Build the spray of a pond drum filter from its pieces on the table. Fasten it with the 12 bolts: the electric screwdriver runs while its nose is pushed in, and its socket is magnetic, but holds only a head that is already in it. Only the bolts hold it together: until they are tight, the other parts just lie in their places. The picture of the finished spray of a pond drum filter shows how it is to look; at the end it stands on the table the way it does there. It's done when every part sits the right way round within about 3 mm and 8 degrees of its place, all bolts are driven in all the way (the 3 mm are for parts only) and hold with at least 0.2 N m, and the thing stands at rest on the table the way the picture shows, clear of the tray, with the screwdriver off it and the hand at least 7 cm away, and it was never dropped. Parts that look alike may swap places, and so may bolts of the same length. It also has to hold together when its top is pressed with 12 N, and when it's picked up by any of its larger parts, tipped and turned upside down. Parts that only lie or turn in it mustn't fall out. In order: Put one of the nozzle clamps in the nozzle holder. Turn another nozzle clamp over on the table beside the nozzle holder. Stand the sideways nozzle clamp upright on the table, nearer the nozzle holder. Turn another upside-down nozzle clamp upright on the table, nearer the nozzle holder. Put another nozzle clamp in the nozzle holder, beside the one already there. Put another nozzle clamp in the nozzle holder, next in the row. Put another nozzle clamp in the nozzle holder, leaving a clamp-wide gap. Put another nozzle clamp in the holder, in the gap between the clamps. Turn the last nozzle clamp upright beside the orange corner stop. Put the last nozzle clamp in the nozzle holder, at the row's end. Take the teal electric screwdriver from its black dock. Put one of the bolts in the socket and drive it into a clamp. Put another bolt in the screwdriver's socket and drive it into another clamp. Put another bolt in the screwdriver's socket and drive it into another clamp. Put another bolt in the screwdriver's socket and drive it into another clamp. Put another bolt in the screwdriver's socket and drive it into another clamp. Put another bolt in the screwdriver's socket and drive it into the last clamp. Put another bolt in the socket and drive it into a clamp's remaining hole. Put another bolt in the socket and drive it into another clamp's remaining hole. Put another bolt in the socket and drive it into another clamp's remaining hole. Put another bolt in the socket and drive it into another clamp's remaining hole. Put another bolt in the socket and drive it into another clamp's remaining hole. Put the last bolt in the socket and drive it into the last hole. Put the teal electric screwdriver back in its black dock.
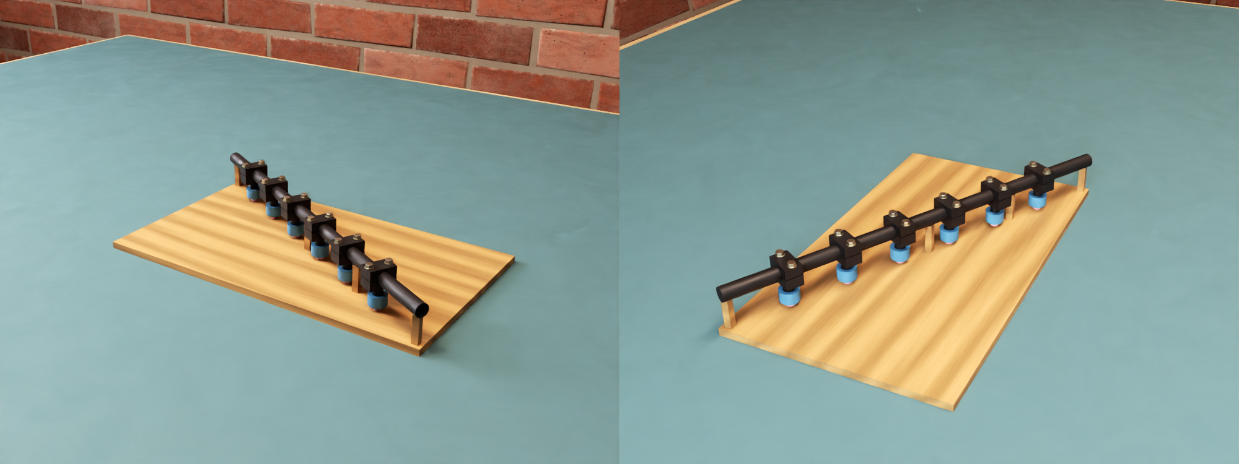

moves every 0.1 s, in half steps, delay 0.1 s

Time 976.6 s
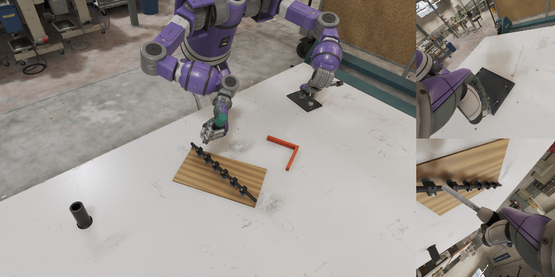C544 R497661426421510440557547433000t535564603i520537569m505536567r490534562e453625490 L618698520506600493507492401000t518459606i519447608m507455563r490457556e631624564

R576518535525476486500e519496492 L499500477482522489500
R576518537525474486500 L499498477482522489500
R579518539527474485500m500509493 L501498477482522489500
R577520539527476485500 L502500479484522490500
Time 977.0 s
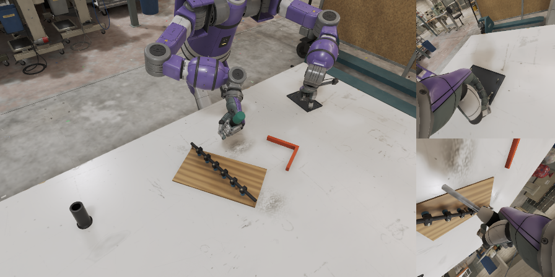C544 R514666434434528430572550452000t535564603i520537569m505536567r490534562e457625488 L618697515511597479490480403000t518459606i519447608m507455563r490457556e631622564

R576518537525476486500 L500500479484522490500e504486501
R576520535525476486500e524500490 L494500481482522489500
R575520533525476486500 L486498483482520489500
R575518533525476486500 L475496487482520489500
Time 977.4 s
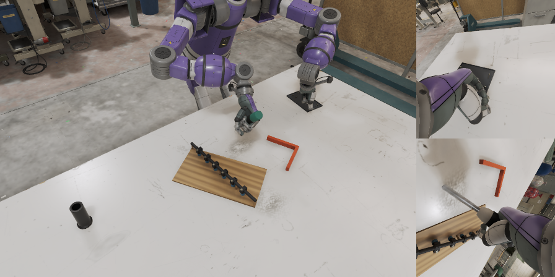C544 R531672442450547427583550476000t535564603i520537568m505536568r490534562e463626486 L618698510514593465472469409000t518459606i519447608m507455563r490457556e631620565

R576522535527474485500 L464498492482522489500i501504497
R575518533525474486500 L452498494483522491500
R575518533524476484500m500508492 L444498496484522490500
R575522533527476485500 L437498500484522488500
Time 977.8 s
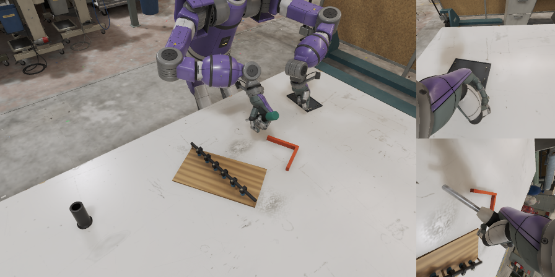C544 R548677449469563429590544500000t535564603i520537568m505537568r490534562e469628485 L611697507514586451456461419000t518459606i519447607m507455563r490457556e631619564

R575520533525476486500r500509490e536506495 L434498502482522489500
R576518535525474486500 L434498502483522491500
R577518533525474486500 L434500502483522491500
R575520532527476485500 L435500501484522490500
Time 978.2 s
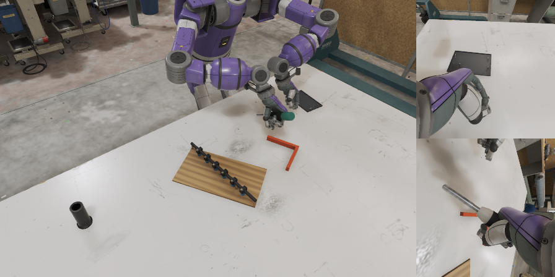C544 R565682456487578438591534523000t535564603i520537568m506536568r491534562e477630484 L597696507511578438440456433000t518459606i520447607m507455563r490457556e627620560

R577520533527476485500 L435500499484522488500
R576522531524474484500 L437498498484520488500
R575524532523474487500i500509488r499509491 L440500502484520490500
R568522529523478487500 L450504501485518492500
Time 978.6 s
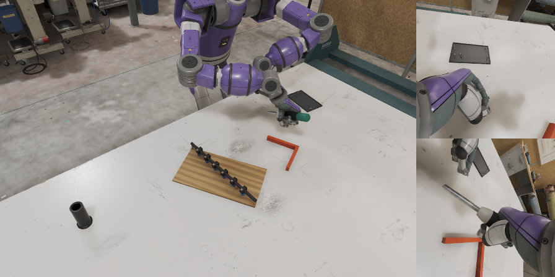C544 R582687463505588453588518545000t535564603i520537568m506536568r491534561e487634484 L583695506507569428427454449000t518459606i520447607m507455563r490457556e620623553

R559522530521480487500 L459508502488514493500
R542524527516484491500i501509488 L471512501493510496500
R527522527512488492500 L483512499497506497500
R513520523507492496500e512510505 L491510499
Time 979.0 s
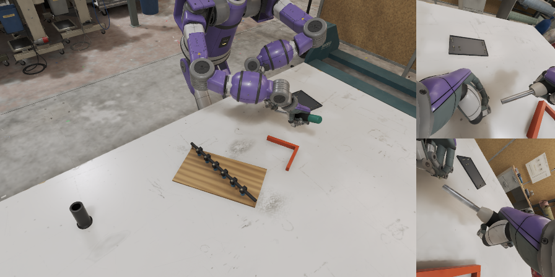C544 R595693470518593468581504559000t535564603i519537568m506536568r491534561e498640487 L574697506502562422420454461000t518459606i520447607m507455563r490457556e614626549

R501516516 L498508501
R495510510502500499500
R494508508502500499500
hold
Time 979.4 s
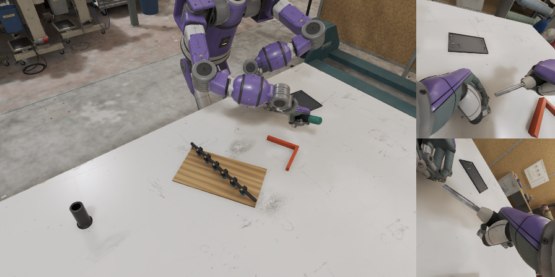C544 R597696474521594472579500561000t535564603i520537568m506536568r491534561e498642488 L573698506501562421420454463000t518459606i520447607m507455563r490457556e613627548

Ri502509489
Rm500507491
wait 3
Ri501509489
R499498502501500502500
Rm500508492r499510492
